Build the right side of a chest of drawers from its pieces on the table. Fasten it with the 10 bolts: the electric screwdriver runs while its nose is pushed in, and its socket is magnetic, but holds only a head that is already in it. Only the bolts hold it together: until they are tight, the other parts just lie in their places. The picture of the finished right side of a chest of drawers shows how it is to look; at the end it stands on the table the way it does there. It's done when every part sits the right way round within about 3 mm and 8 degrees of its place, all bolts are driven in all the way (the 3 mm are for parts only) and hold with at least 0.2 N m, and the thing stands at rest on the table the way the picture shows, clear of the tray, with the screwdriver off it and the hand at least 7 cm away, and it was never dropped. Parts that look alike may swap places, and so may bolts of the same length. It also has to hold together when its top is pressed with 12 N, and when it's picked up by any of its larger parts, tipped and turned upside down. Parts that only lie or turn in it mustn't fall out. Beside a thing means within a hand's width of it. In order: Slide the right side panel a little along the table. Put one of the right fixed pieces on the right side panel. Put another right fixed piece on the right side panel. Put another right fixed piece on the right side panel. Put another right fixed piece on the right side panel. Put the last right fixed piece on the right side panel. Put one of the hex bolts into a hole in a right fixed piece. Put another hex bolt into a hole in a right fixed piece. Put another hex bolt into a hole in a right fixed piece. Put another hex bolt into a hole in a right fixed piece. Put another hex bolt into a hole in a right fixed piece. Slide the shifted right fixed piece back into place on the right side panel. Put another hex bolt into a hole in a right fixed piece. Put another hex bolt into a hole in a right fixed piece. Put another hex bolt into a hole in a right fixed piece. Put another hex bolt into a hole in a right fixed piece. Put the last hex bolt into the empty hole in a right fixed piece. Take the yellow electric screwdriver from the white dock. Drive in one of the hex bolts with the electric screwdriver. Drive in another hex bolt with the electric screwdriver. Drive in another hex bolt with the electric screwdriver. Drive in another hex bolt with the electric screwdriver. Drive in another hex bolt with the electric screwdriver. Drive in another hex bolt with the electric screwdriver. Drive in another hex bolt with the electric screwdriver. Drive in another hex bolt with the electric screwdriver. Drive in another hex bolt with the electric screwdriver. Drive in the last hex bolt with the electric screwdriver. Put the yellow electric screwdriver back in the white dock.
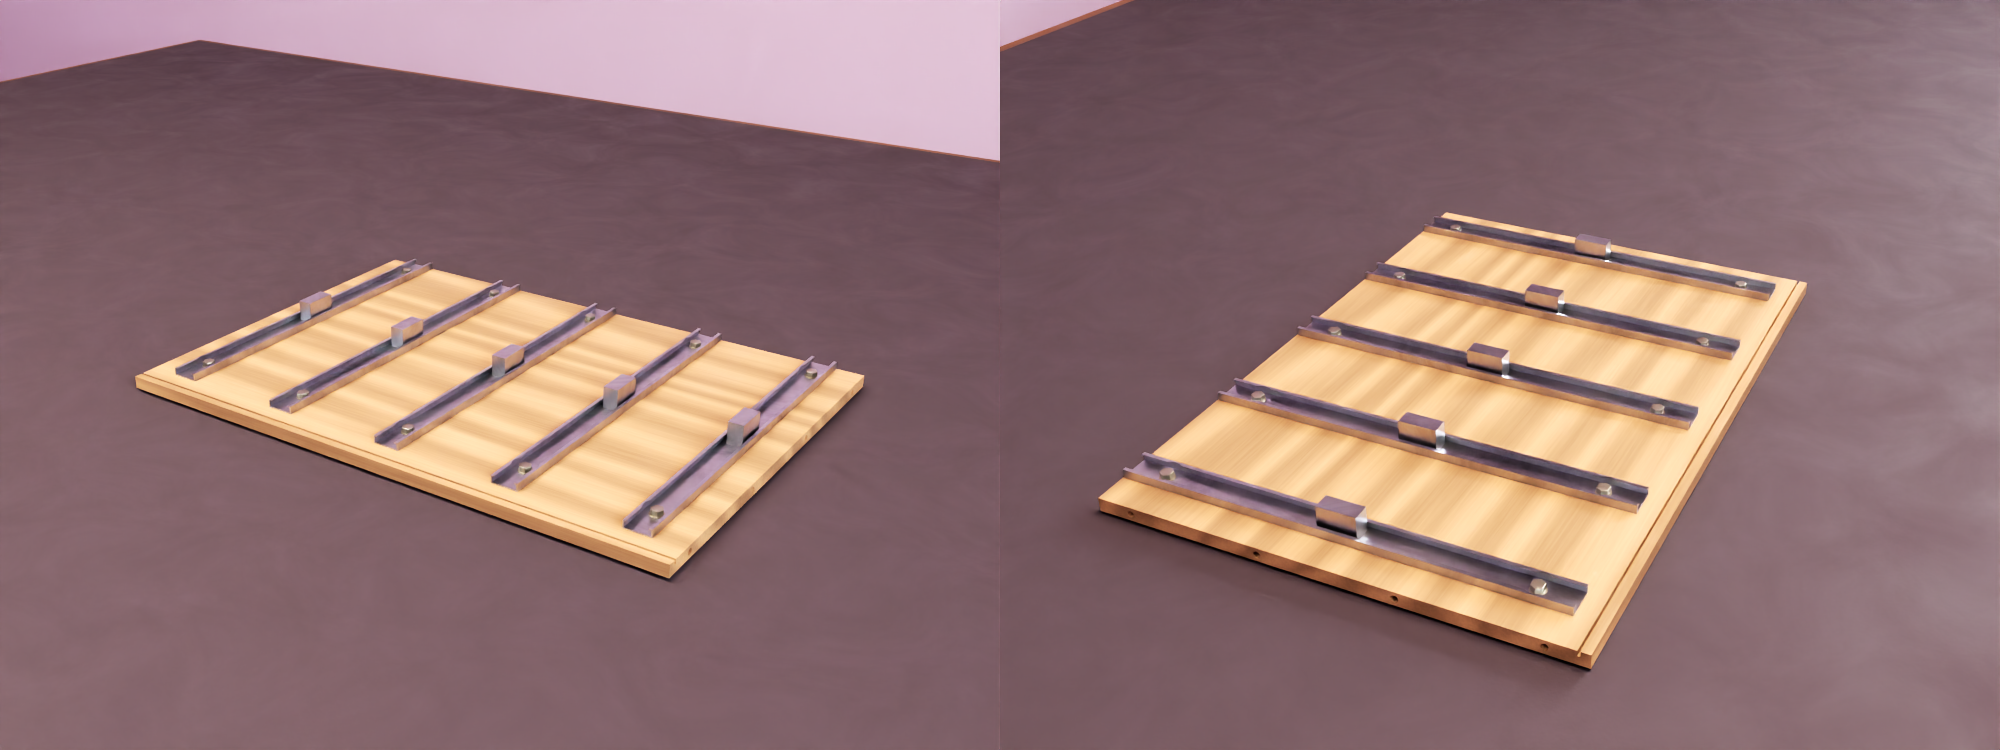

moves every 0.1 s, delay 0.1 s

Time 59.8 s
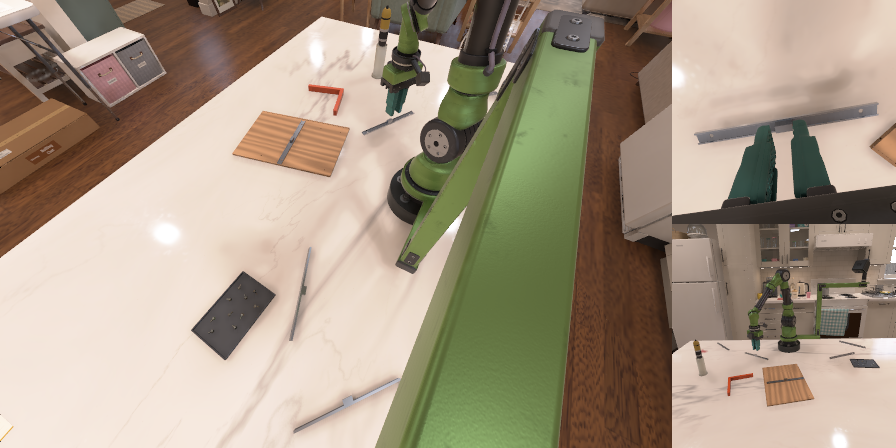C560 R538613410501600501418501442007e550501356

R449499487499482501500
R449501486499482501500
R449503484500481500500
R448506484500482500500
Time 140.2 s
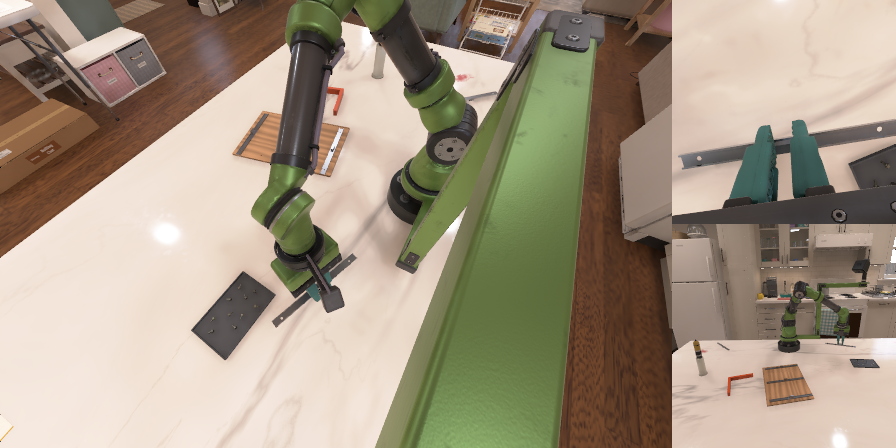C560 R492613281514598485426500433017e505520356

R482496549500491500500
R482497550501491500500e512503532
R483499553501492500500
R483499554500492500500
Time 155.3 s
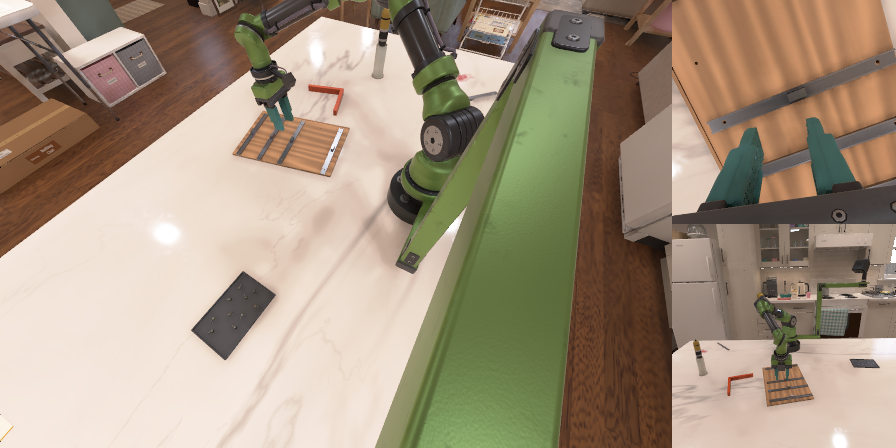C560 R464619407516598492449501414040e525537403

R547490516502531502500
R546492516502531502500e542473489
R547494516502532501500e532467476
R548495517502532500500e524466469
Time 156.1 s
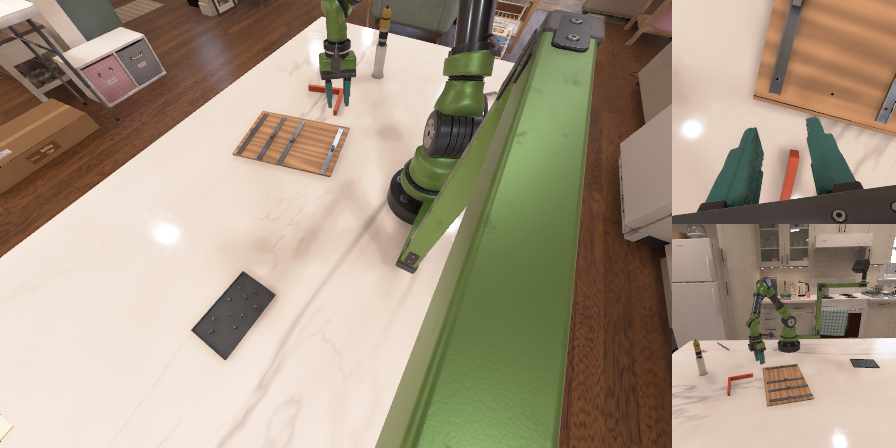C560 R505612421502600490400501491040e554513388

R552493515501532500500
R552496515501532499500e498491480
R552497515501533499500e497494485
R551496513501533499500e498496489
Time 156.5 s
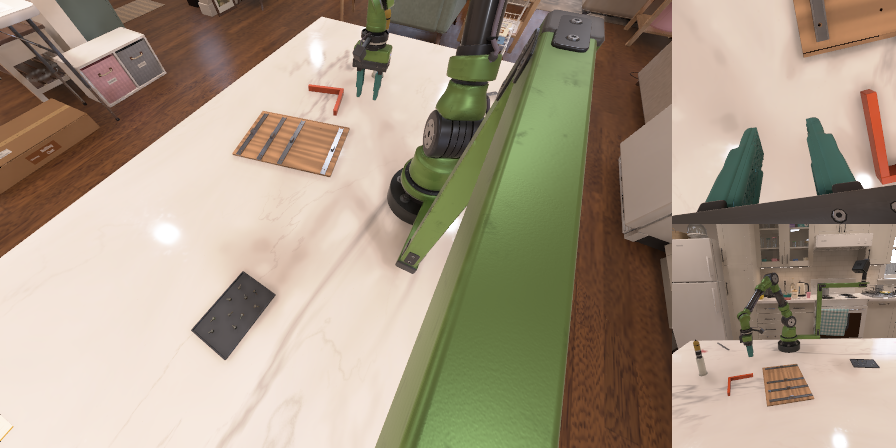C560 R530610428497600493410500544040e554506374

R551497511500534499500e499497493
R551499509500534500500e499499497
R553500510500534500500e499501502
R554500511500535500500e499503507
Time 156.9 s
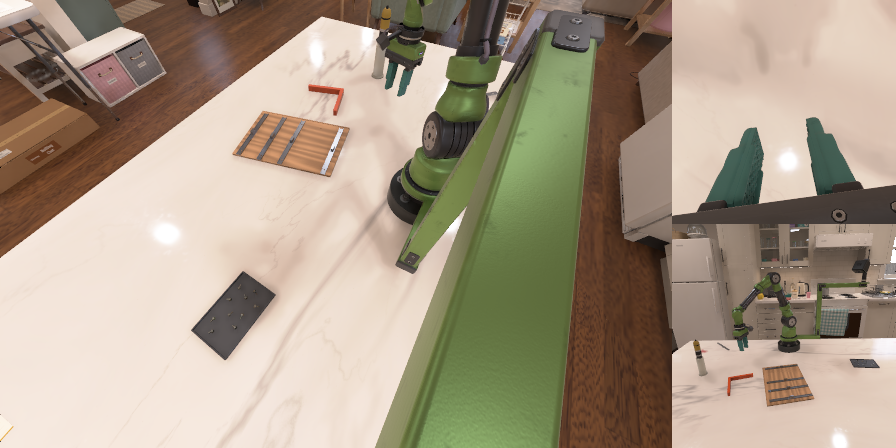C560 R549609432494600495437500578040e554505373

R552500513500535500500
R550501514499535500500e500507517
R549502512499536500500
R547502510500536501500e500509519
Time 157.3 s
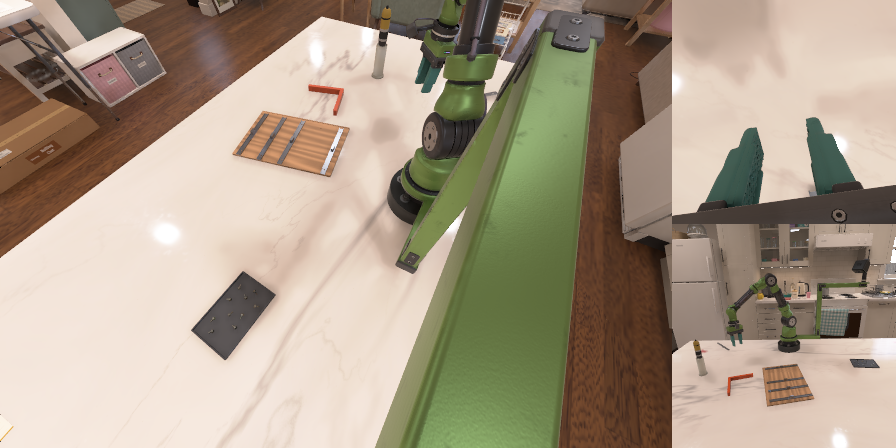C560 R571609437491600498485501599040e554507377

R548502508501536502500e499511520
R548503508501536502500e500514524
R548504509501536502500e502517526
R547504510501536502500e503520528
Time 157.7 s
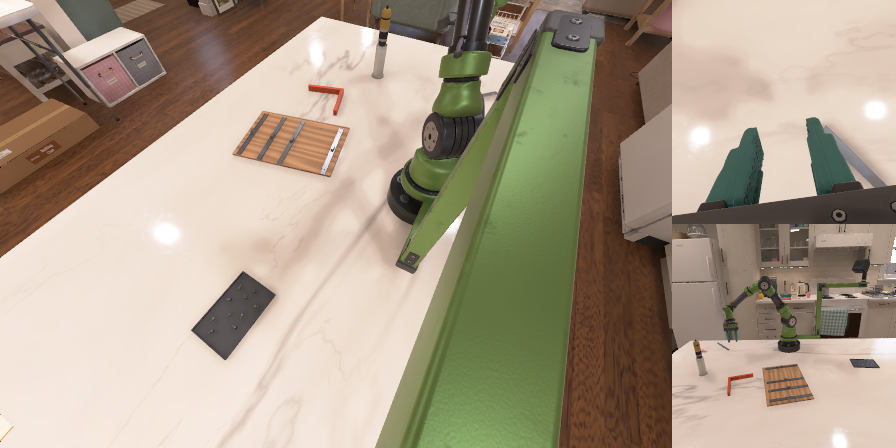C560 R594610441488599505544501590040e555514389

R545505510502536502500e503523528
R544507509502536501500e502527530
R543509509503535501500e503530530
R541510509504533501500e505533529
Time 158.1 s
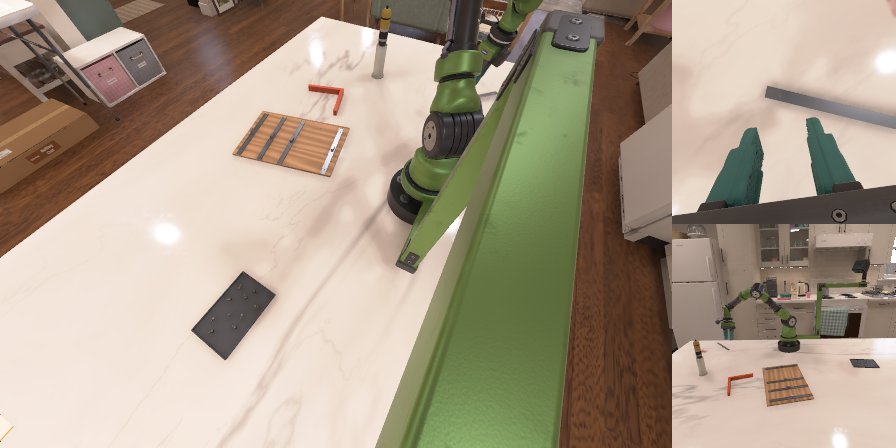C560 R610613445490599512580501560040e556522399

R534510507503527501500e505531525
R526510506503520501500e504527519
R516508504502513500500
R508505502501506499500
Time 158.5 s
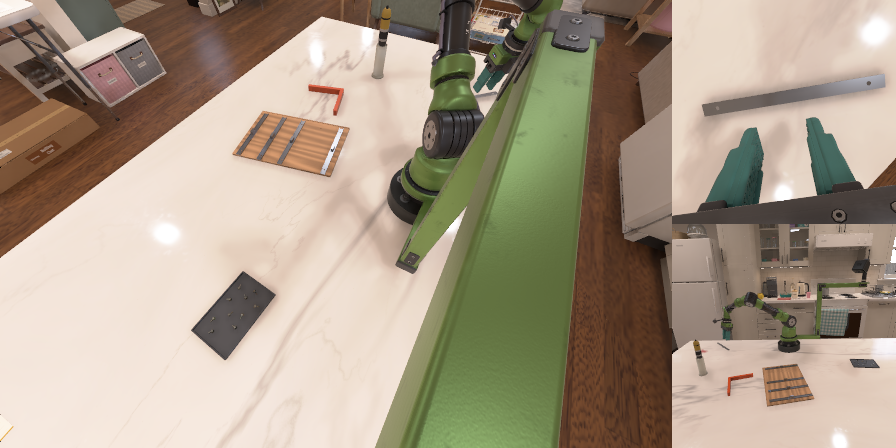C560 R624617448494598520596501526040e559537411

R503502501500502499500
hold
R500501500500500500500
hold
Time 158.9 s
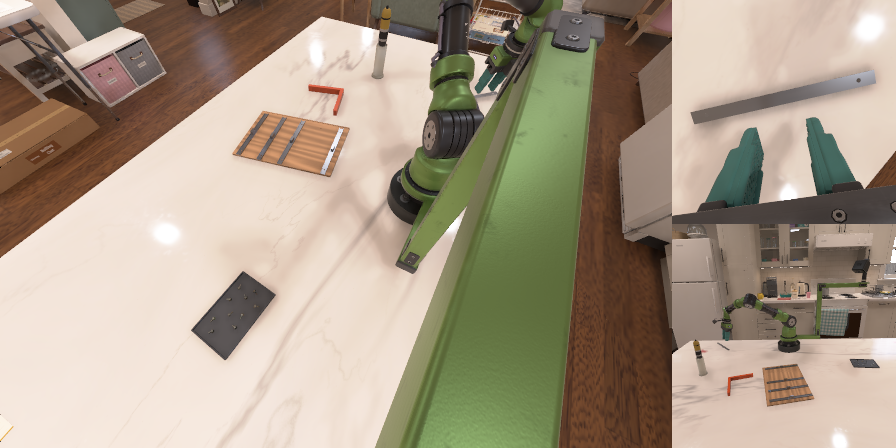C560 R625618448495598520597500524040e559537411

hold
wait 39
R500503501502499501500e500503502
R500507501505499501500
R501514501507498502500e503509505
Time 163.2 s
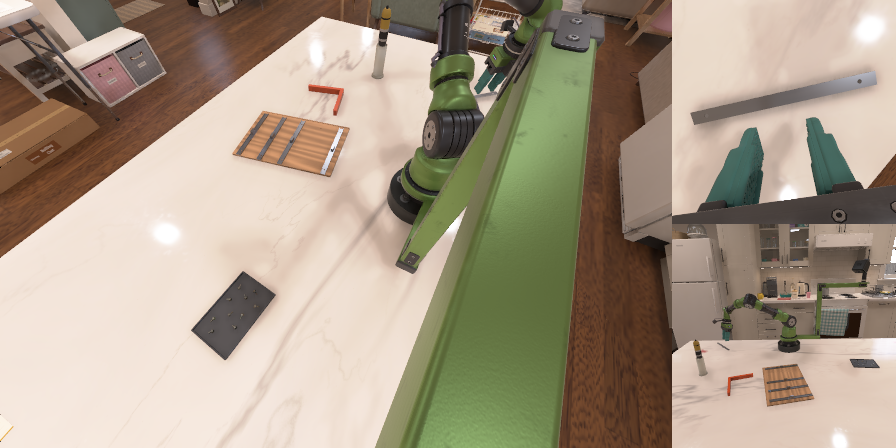C560 R625618449494598521597500525040e559538411

R500519502509497503500e504514508
R501521501507498502500e503517509
R501518501505498501500e501518509
R500513503
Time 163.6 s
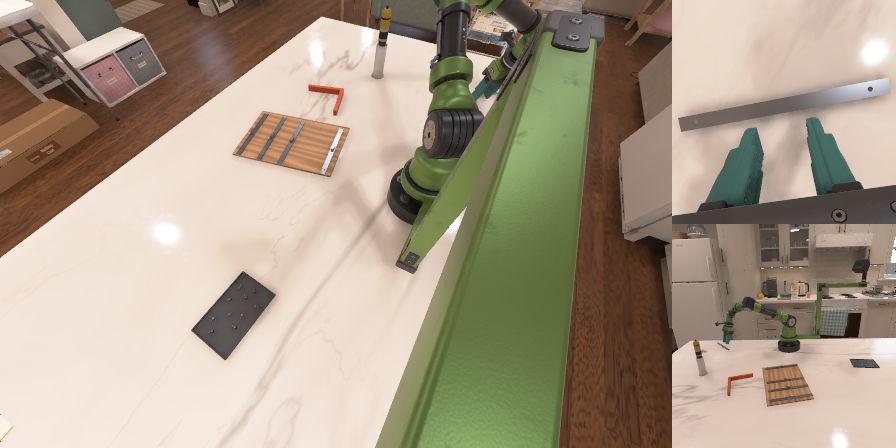C560 R625626449490594532596500528040e560545415

R498509506e497514506
R497505509
R497502511
R497501513
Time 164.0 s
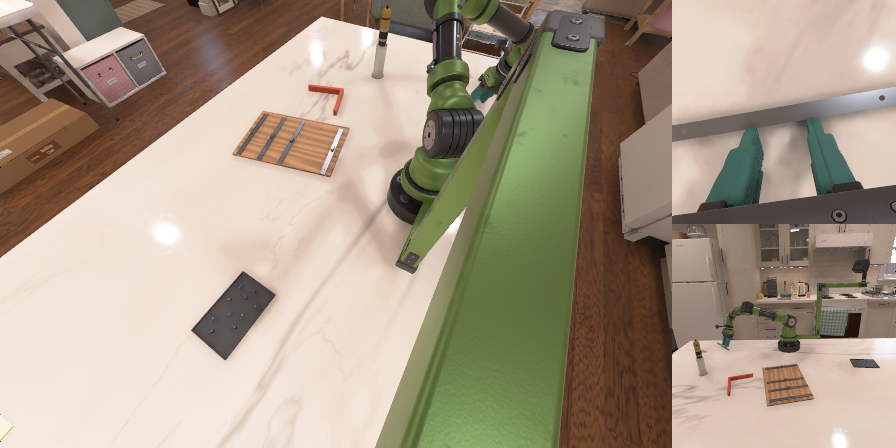C560 R625630451490594533596500529040e559549417

R496501514
R495501514
R496501513
R496500513
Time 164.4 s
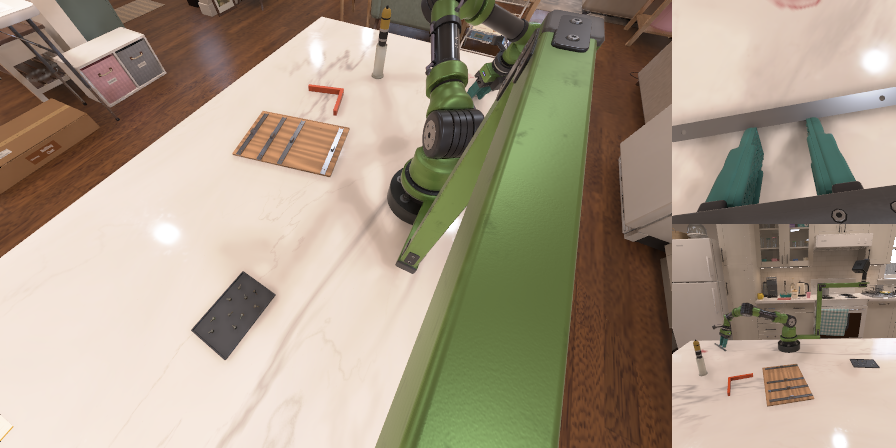C560 R623630457490594533596500529040e558550417

R496499512
R496498512
R498498510
R498498508
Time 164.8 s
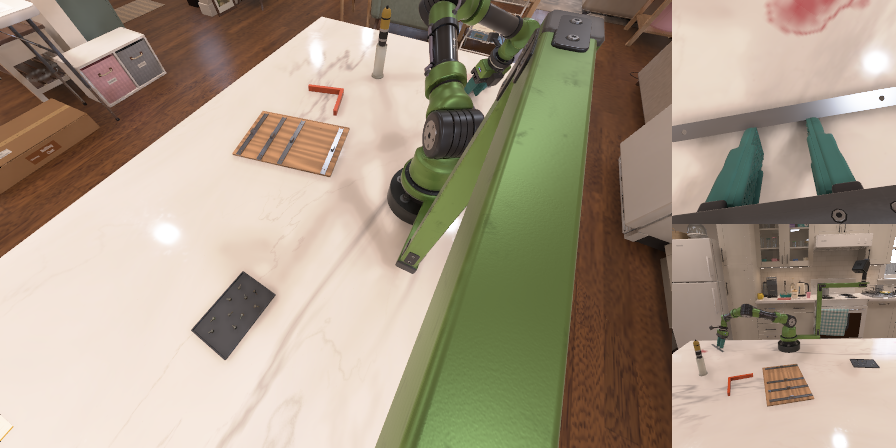C560 R621629463490594533596500529040e558552418

R499499505
hold
R500500501
hold
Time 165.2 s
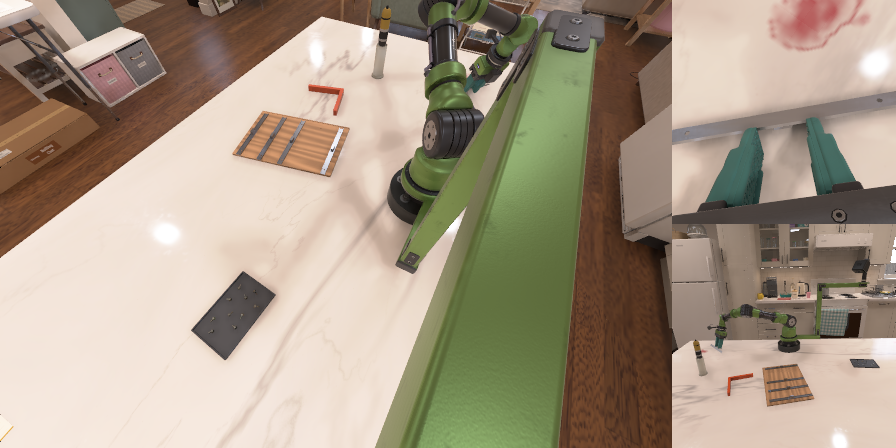C560 R621628464490594533596500529040e558552418

hold
hold
hold
hold
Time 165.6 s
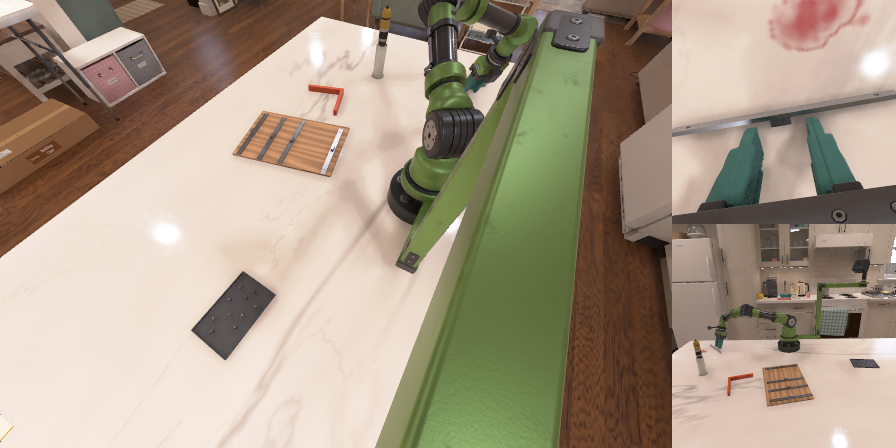C560 R621629465490594533596500529040e557552418

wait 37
R500497500
R500494500501500500500
R500490499503500501500
R501490497505500502500
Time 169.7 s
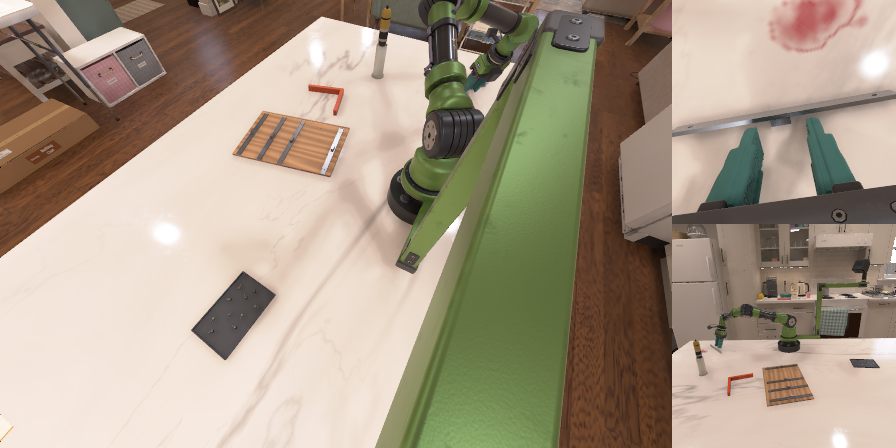C560 R621627464490594533596500529040e557551418

R502496495507500502500
R502503495507500502500
R501509498505500502500
R499511502
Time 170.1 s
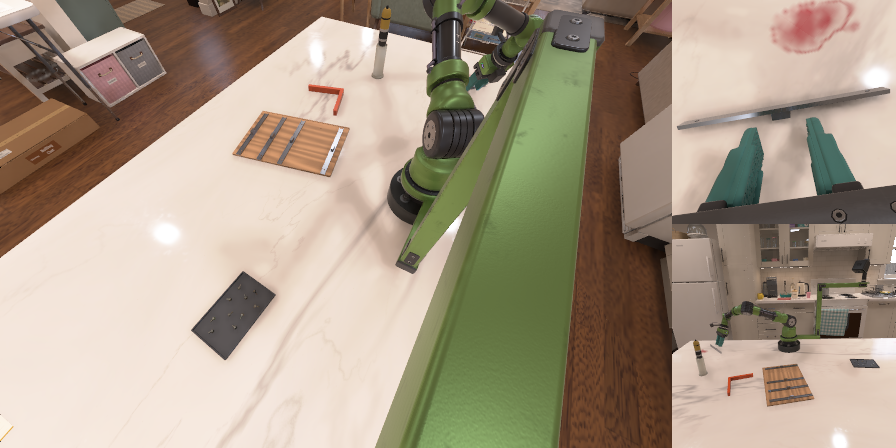C560 R622625463487590542596500529040e559548416

R498509506
R497506509e497510504
R497503512
R497500513
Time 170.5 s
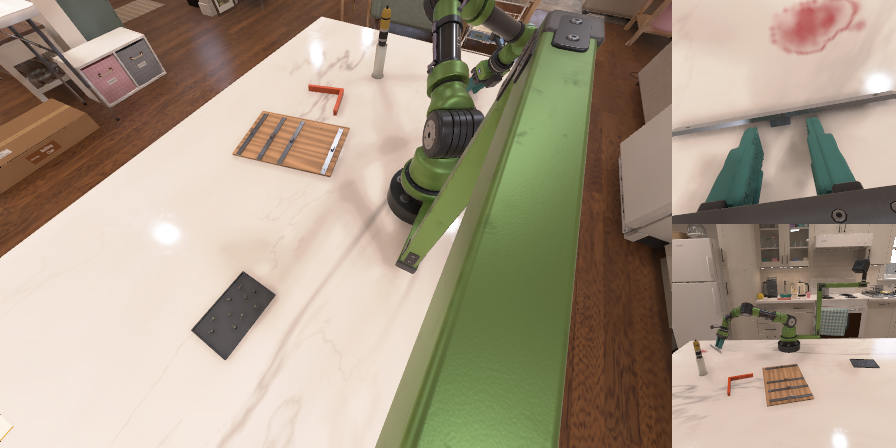C560 R621629465486589543596500529040e559551418

R497499512
R497499512
R496497511
R497497510
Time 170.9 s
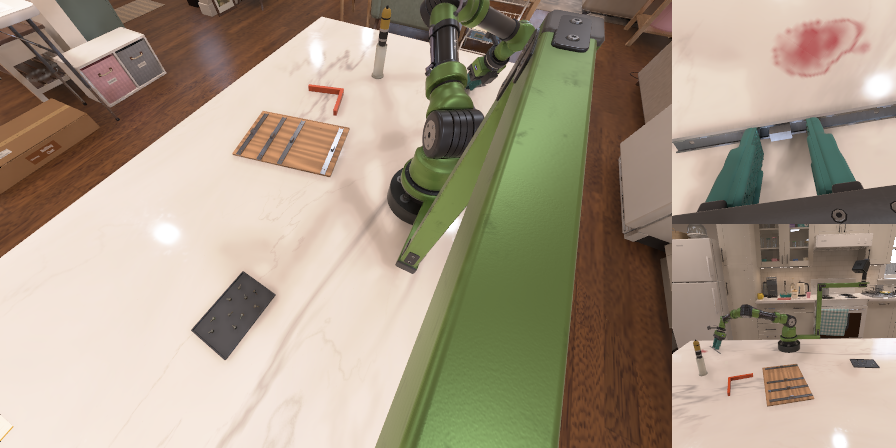C560 R619629470486589543596500529040e559553418

R498498508
R498499505
hold
hold
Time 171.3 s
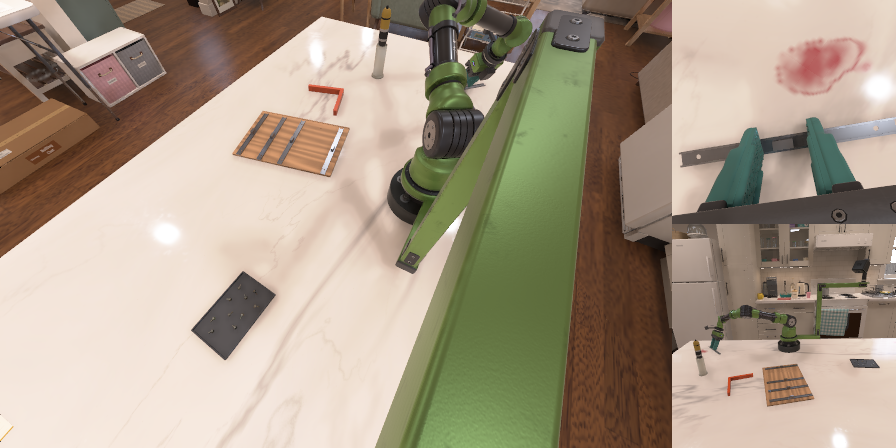C560 R618628474487589543596500529040e558554419

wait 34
R500500501
hold
R500501501
R499501501
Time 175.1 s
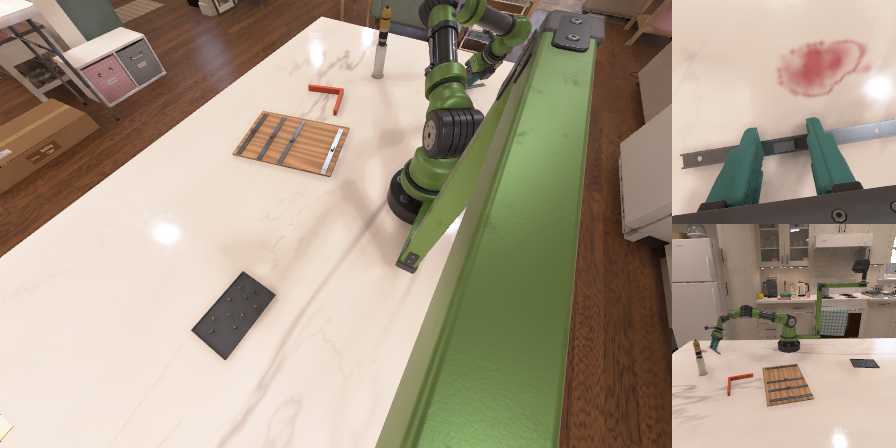C560 R618628474487589543596500529040e558554419

R499501501
hold
R500500501501500500460
hold
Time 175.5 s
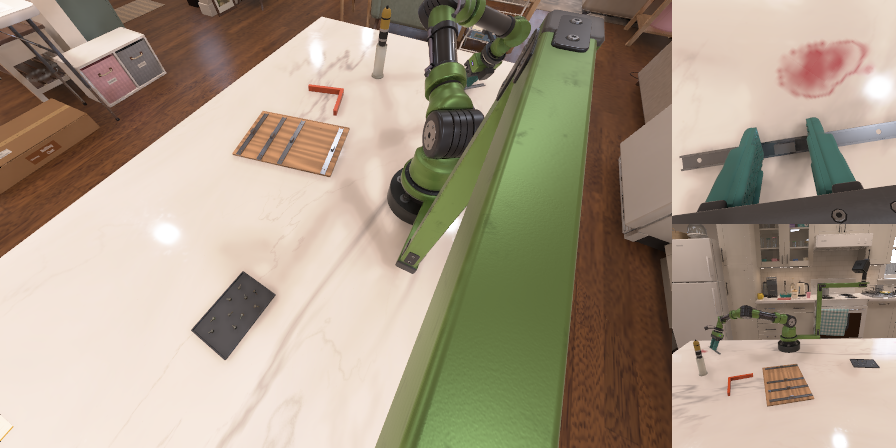C560 R618628474487589543596500529040e558554419

R500500500500500500500
hold
hold
hold
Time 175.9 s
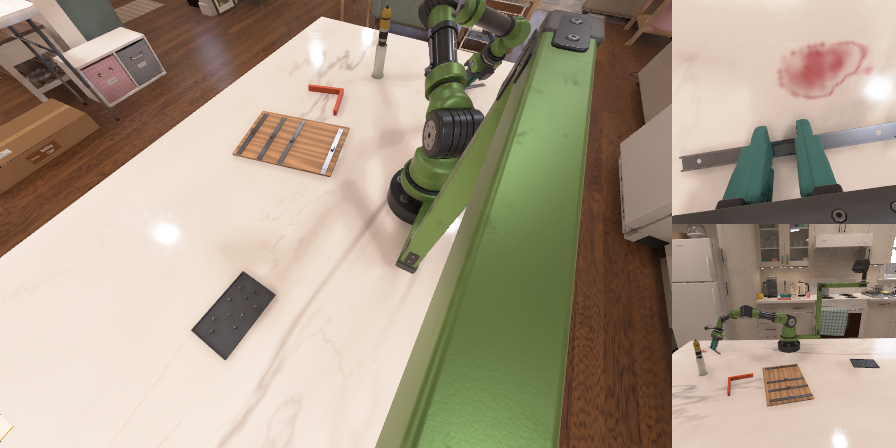C560 R618628474486589544596500529017e558554419

hold
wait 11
R500497500
R500494499
R497488499500498500500
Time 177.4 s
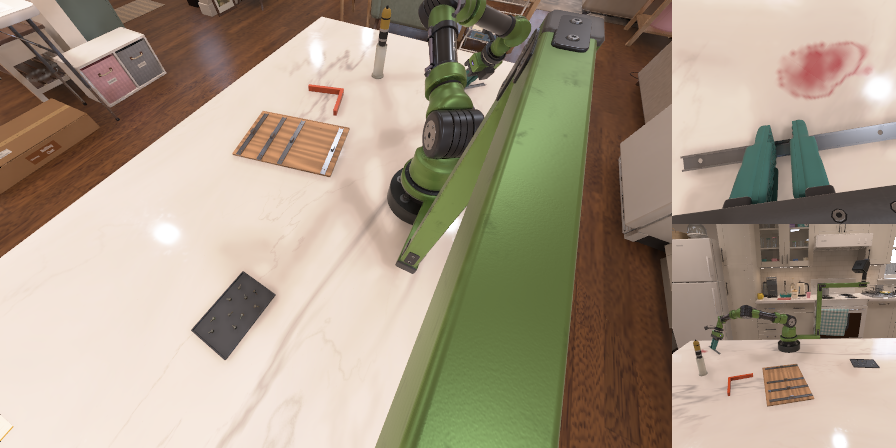C560 R618628474487589544596500529017e558554419

R493484497500495500500
R483481493500488500500
R474482488500480500500
R463484482500472500500
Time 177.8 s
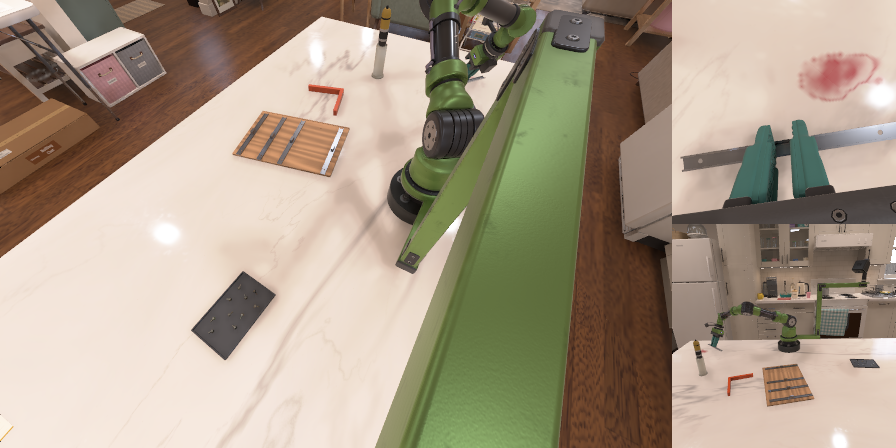C560 R613621472481589542591500541017e557548417

R453486476499465500500
R449489473499461501500e489474485
R450491472499460501500
R451492471500460501500
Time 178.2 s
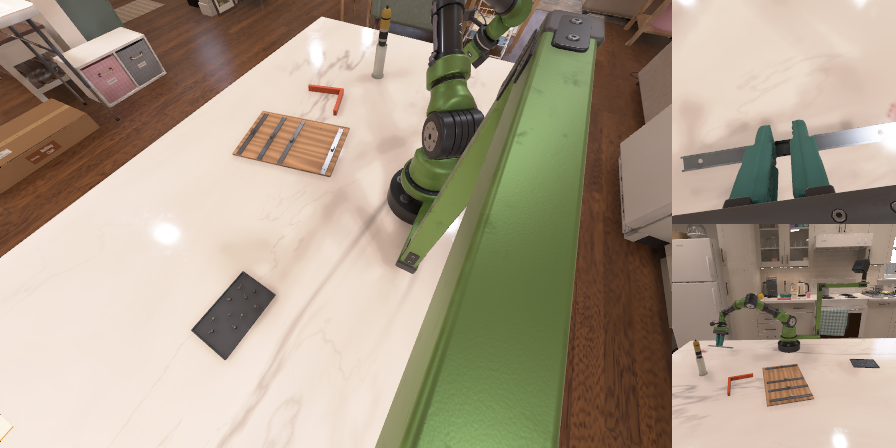C560 R591615461462589525554500584017e552534409

R451491470500459500500
R451492469499459500500
R452494470499459500500
R454495470499459501500
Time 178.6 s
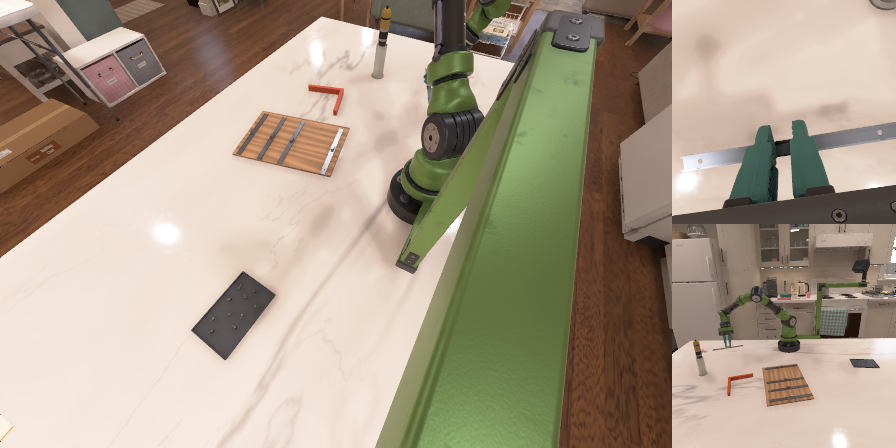C560 R571612448455589500498499600017e547525401

R454496470499459500500
R453496470500460500500
R453496471500460500500
R455496472499459500500
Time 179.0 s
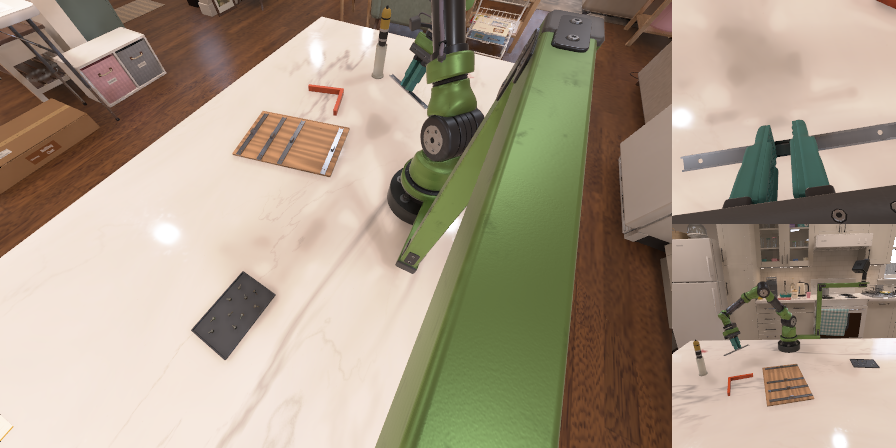C560 R551610436463589475443499582017e540518392

R456496473499459500500e480492482
R457498474500460500500
R457501474500460500500
R456503474499460500500
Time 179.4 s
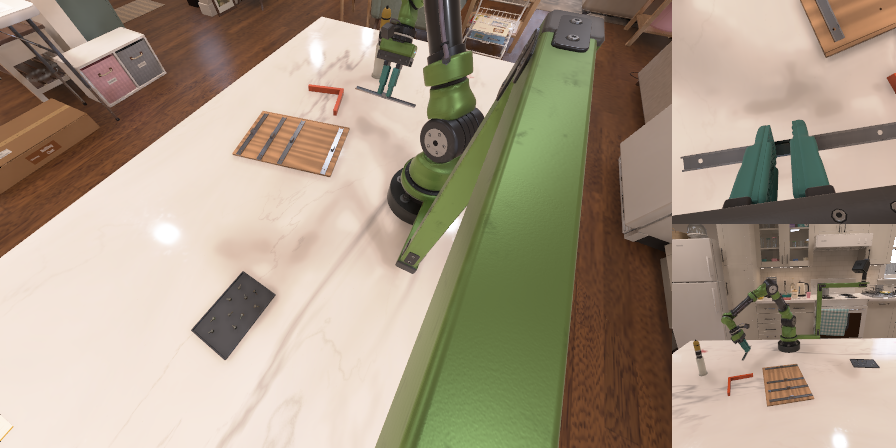C560 R535609426481589460409500542017e534516386

R455503473499460500500
R456503474500460501500
R457502475500461501500
R457502475500461500500
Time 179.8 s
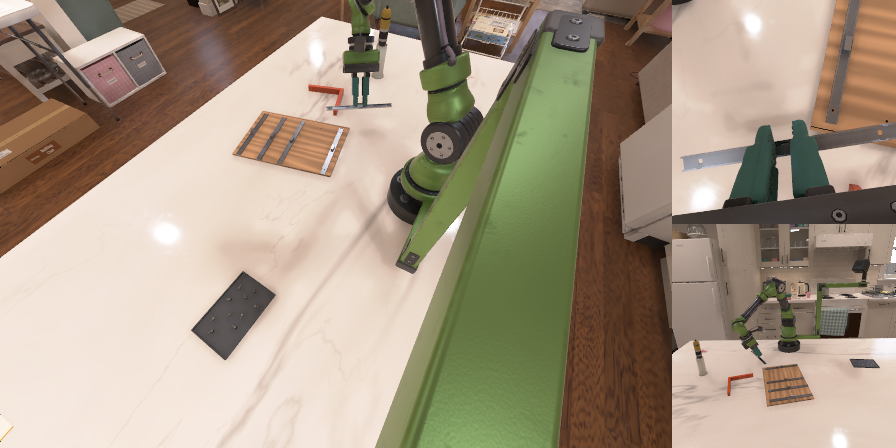C560 R516611414507589456401500484017e526515379

R457503475500461500500
R457504476500461500500
R457506477500461500500
R458508478500463500500
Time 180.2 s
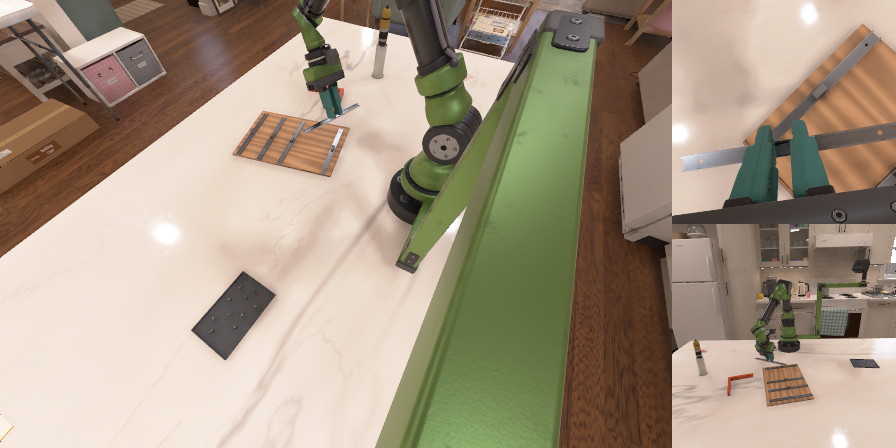C560 R495612403533589469432501427017e516517370

R462510480500466500500
R469511483500472501500
R477513487500480501500
R487512493500489500500
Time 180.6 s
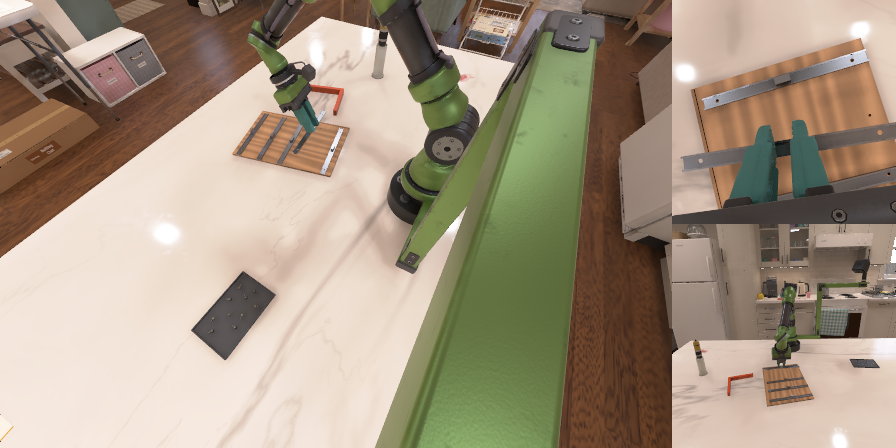C560 R482617395543589486468500405017e508521366

R495509497500496500500
R499505500
hold
R500500500500500500500
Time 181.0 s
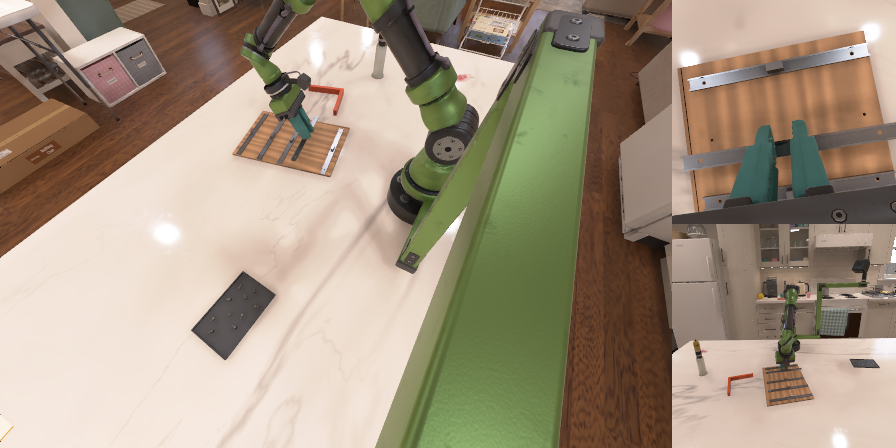C560 R480620395543589487471500404017e506522366

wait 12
R501501500
R501502500
R503504500
R506507498
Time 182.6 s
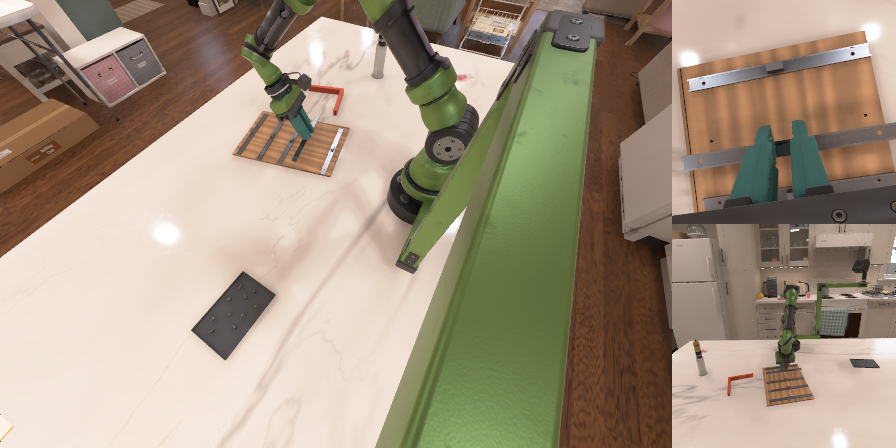C560 R481620395543589488471501404017e506522366

R508509497
R508510497
R507509498
R505508498
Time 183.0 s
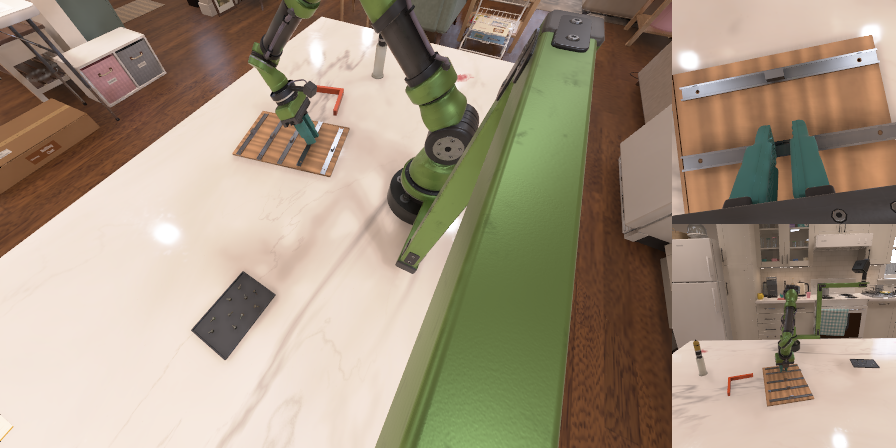C560 R484624394543589488471501404017e507522366

R502505499
R500503500
hold
R500501500
